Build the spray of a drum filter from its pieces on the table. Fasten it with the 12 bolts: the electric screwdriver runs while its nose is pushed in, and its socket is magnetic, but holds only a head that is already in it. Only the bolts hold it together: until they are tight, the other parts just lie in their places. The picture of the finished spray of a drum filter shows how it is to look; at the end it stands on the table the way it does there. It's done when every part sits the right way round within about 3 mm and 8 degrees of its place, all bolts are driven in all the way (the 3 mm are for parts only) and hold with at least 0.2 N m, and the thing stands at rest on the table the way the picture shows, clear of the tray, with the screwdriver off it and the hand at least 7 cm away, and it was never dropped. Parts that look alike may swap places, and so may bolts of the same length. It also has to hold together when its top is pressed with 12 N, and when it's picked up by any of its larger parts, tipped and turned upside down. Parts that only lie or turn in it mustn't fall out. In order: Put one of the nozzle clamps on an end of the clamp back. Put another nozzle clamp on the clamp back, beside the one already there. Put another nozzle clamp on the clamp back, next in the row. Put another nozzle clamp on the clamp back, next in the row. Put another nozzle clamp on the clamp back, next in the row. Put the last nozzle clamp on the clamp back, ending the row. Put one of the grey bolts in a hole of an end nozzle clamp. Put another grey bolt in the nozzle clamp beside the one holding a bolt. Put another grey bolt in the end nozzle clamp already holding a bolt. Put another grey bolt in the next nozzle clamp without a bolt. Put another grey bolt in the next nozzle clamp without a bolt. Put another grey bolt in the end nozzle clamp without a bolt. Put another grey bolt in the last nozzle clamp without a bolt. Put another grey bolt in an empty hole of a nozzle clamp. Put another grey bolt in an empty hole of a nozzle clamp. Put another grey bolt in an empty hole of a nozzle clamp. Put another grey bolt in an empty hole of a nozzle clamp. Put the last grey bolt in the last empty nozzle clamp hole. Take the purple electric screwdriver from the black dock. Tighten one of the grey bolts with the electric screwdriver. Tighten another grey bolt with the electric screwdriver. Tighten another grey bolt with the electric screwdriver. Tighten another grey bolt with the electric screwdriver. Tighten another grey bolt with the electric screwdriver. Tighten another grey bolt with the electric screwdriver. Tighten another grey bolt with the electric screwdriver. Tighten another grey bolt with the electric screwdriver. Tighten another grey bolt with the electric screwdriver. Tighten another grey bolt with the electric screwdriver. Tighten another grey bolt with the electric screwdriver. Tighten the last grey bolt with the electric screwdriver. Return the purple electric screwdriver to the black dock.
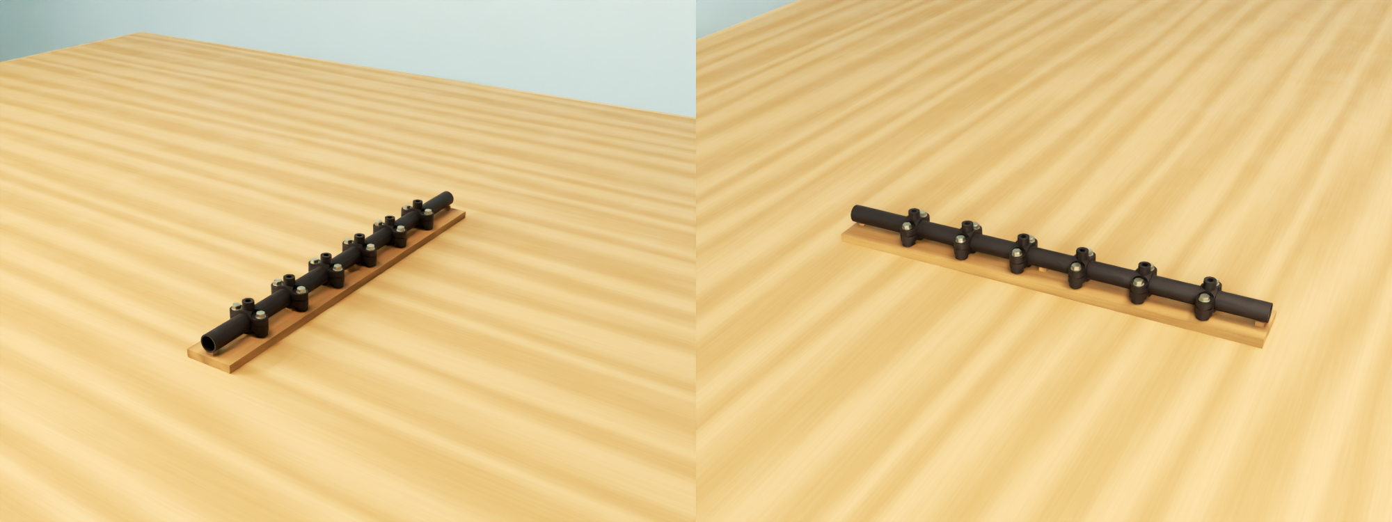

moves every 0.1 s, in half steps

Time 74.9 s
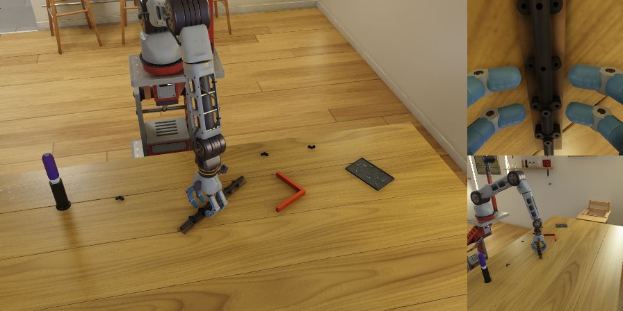C540 R480775515493599492576500435038t518473631i518527631m482527631r482474630e470625555

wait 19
R500500502500498500500
R502502502
R502502502500496498500
hold
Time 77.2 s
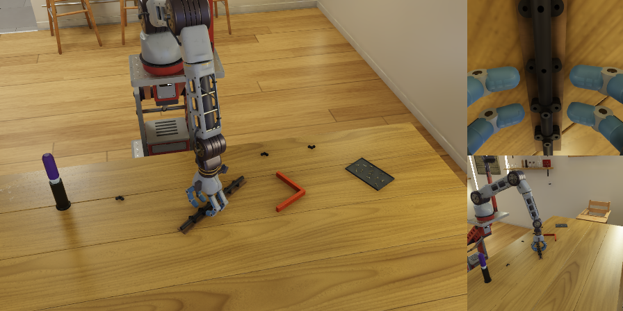C540 R480775515493599492577500436039t518473631i518528631m482527631r482473631e471625555

hold
hold
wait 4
Rt500504500i500499500m500498500r500501500
Rt500507500i500495500m500495500r500505500
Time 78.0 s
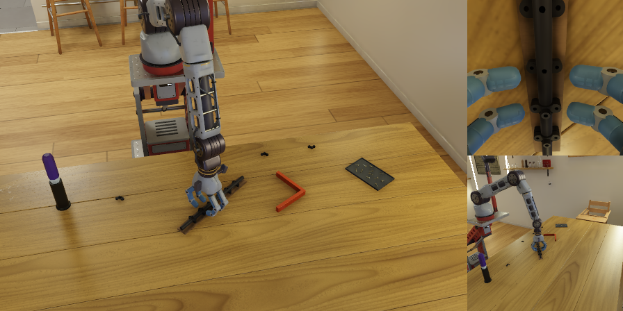C540 R480775515494600492577500436036t518475631i518527631m482526631r482474630e470625555

Rm500495500
Ri500495500m500495500r500505500
Ri500495500m500495500r500504500
Rt500501500r500503500
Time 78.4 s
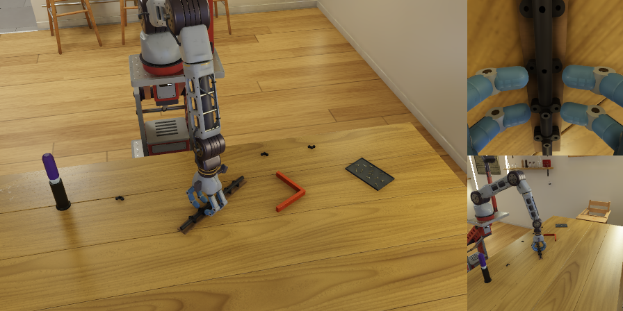C540 R480775515494600492577500436025t518480631i518521631m482520631r482479630e470625555

Rt500499500i500499500m500499500r500501500
Rt500501499i500496498m500495498r500505498
Rt500504497i500492496m500491495r500509496
Rt500506497i500489495m500488494r500512495
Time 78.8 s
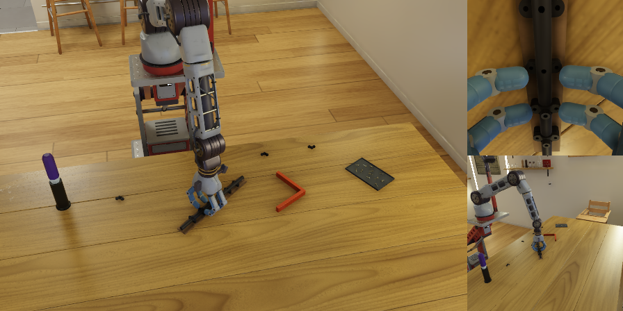C540 R480775515494600492577500436023t518480630i518519630m482519630r482480630e470625555

Rt500504498i500493497m500492496r500508496
Rt500500501i500503502m500499500r500501500
hold
hold
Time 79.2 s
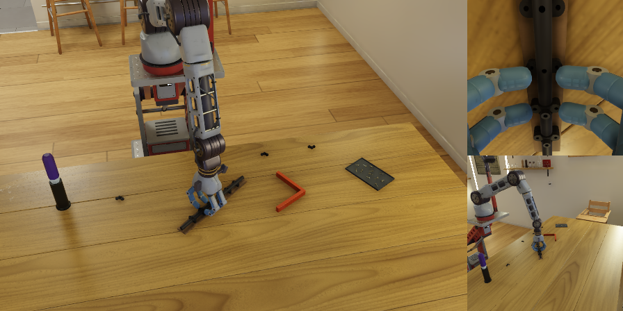C540 R480775515494600492577500436019t518482630i518517630m482520631r482480631e470625555

Rt500499501
hold
hold
Ri500501501r500502500
Rt500499501
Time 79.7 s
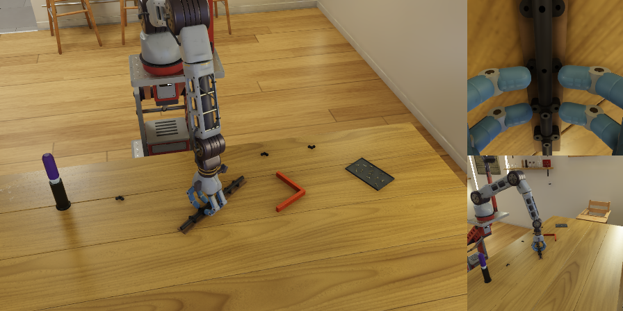C540 R480775515494600492577500436020t518482630i518518630m482520631r482480631e470625555

Ri500502501
hold
Rr500502499
Rt500499501m500498499
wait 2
Rt500498501
hold
Rr500502498
Ri500501501m500497499
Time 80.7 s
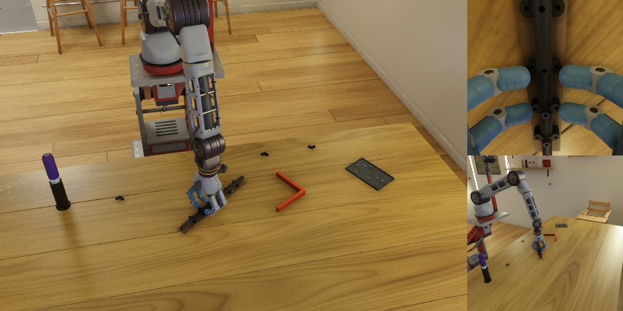C540 R480775515494600492577500436022t518481631i518519630m482520631r482480631e470625555

Rr500503498
hold
Rr500503499
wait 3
Rm500496498
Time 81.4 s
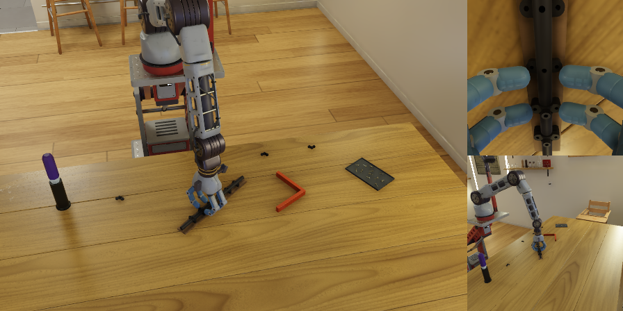C540 R480775515494600492577500436022t518481631i518519631m482520631r482480630e470625555

hold
hold
Rr500504499
R498498498
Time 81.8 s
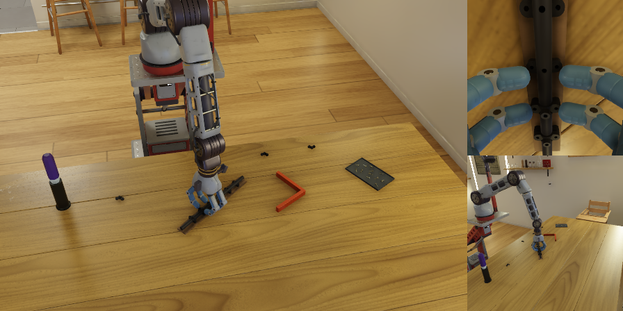C540 R480775515494600492577500436022t518481631i518519631m482520631r482480631e470625555

hold
R500500498
R500502500t500501499i500499499
R500502500
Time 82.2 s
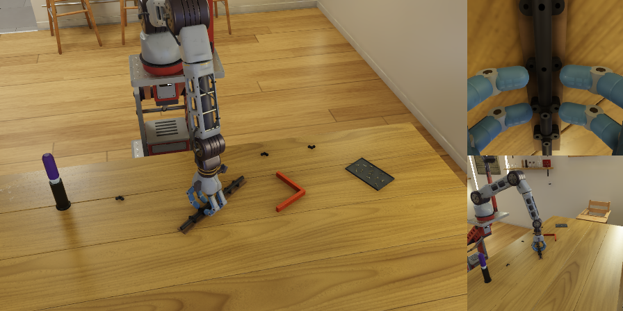C540 R480775515494600492577500436023t518480631i518520631m482520631r482480631e470625555

Rm500496498
Rr500505498
hold
hold
Rt500501500m500495498
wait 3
Ri500499500
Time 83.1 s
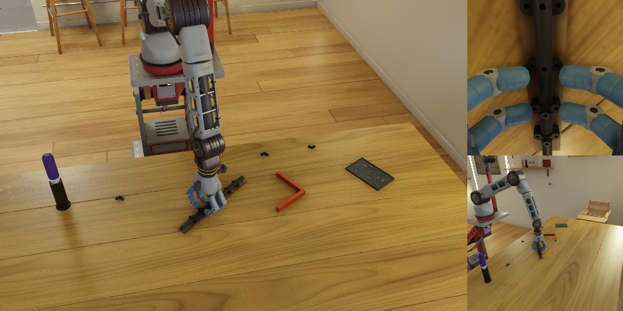C540 R480775515494600492577500436022t518481631i518519631m482520631r482480631e470625555

Rr500505497
Rt500501500
Rr500506497
Rt500499500i500501500m500496498r500504498
hold
Rt500498500i500503500m500498498r500502498
Rt500498500m500499498r500501498
